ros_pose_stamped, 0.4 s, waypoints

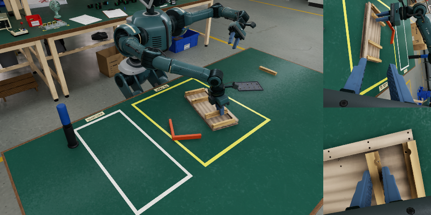R 641 -164 807, 12 24 -96, 89 -46 0, 18. L 476 196 996, 22 -84 -50, -42 -54 72, 36. Base. Camera 1057 -1053 1535, -54 59 -60, 75 67 -1
right_pose: {position: {x: 0.6413, y: -0.1636, z: 0.8068}, orientation: {x: -0.846, y: -0.516, z: -0.116, w: 0.072}}
right_gripper: {position: 0.0179}
left_pose: {position: {x: 0.4761, y: 0.1959, z: 0.9962}, orientation: {x: 0.855, y: -0.139, z: 0.204, w: 0.456}}
left_gripper: {position: 0.0356}
base: {forward: 0.0000, left: 0.0000, turn_left: 0.000}

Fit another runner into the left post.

right_pose: {position: {x: 0.6415, y: -0.1615, z: 0.7985}, orientation: {x: -0.846, y: -0.517, z: -0.108, w: 0.068}}
right_gripper: {position: 0.0006}
